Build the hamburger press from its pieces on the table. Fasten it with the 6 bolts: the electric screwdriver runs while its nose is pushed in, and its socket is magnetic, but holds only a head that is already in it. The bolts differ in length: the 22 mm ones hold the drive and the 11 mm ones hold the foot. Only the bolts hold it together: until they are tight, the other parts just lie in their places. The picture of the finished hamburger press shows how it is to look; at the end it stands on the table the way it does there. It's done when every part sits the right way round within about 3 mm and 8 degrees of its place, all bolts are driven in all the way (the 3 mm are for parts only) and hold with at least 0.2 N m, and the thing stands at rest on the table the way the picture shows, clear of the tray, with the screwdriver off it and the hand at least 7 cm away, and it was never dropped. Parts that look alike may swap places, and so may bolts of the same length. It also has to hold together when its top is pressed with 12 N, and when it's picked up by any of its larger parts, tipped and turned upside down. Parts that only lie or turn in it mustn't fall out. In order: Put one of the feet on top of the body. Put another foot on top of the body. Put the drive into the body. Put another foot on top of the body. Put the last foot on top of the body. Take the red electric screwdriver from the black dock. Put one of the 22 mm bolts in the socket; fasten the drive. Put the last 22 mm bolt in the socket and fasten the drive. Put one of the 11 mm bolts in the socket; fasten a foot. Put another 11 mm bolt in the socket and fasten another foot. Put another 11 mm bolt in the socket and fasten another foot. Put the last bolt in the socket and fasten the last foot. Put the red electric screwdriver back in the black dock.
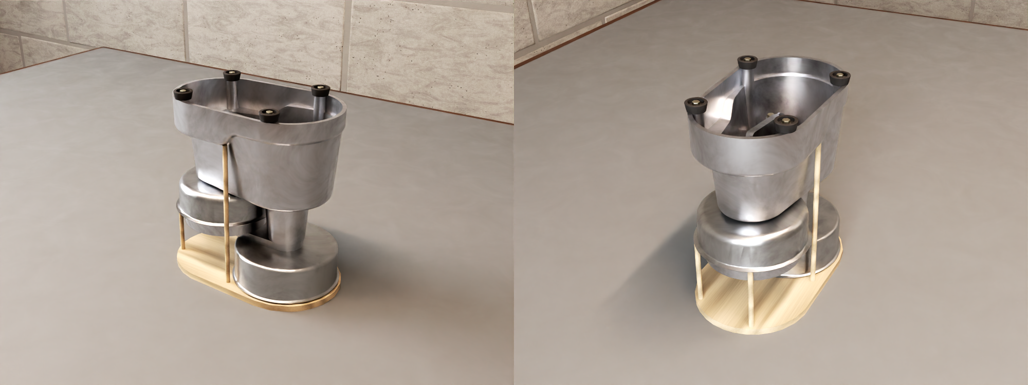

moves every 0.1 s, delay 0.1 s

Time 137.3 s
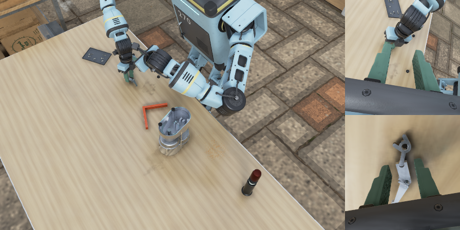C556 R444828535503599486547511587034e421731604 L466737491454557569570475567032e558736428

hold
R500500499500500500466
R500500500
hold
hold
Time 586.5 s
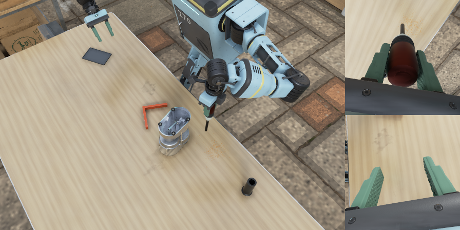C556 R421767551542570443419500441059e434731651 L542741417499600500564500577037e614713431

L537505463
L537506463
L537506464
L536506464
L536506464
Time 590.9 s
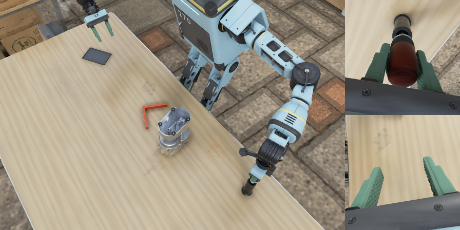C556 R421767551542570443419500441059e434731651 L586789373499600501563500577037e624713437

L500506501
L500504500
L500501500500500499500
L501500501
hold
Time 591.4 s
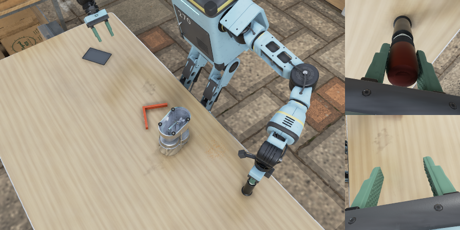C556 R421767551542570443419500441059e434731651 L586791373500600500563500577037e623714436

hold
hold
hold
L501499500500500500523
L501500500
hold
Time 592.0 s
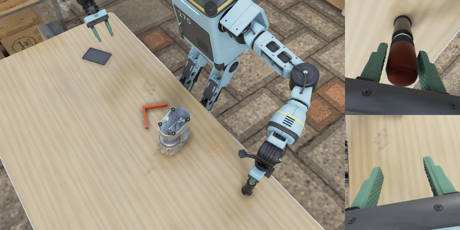C556 R421767551542570443419500441059e434731651 L586791373499600500563501577058e624714437

hold
hold
L500495500
L500487500
L500477500
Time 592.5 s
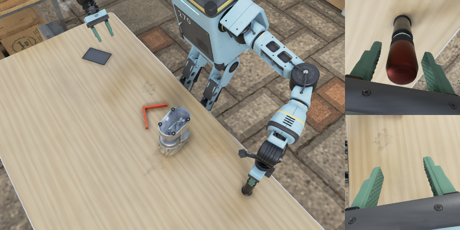C556 R421767551542570443419500441059e434731651 L586789373499600500563500577060e624713437

L500471500
L500468500
L500469501
L500476500
L500486500e500503500
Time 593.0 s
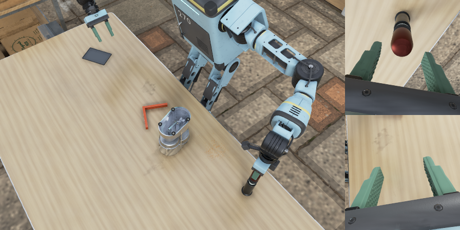C556 R421767551542570443419500441059e434731651 L586773373499600500564500577060e626710439

Re500500500 L500494500
Le499503499
hold
L499505501501500499500
hold
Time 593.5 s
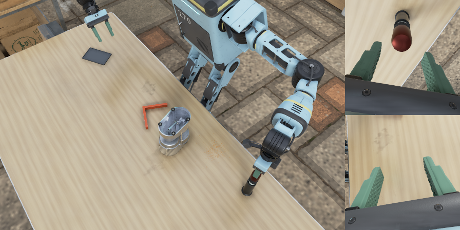C556 R421767551542570443419500441059e434731651 L586771373500600500563500577060e626711439

L500499500
hold
hold
hold
hold
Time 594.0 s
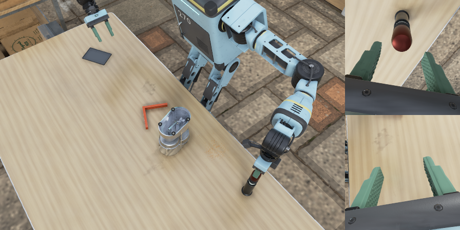C556 R421767551542570443419500441059e434731651 L586771373500600500563500577060e626711439

hold
hold
hold
hold
hold
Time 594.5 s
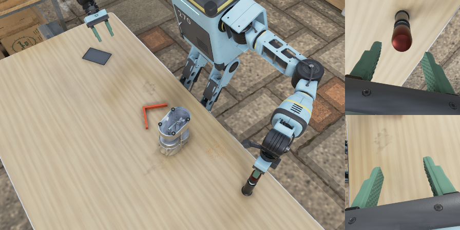C556 R421767551542570443419500441059e434731651 L586771373500600500563500577060e626711439

done
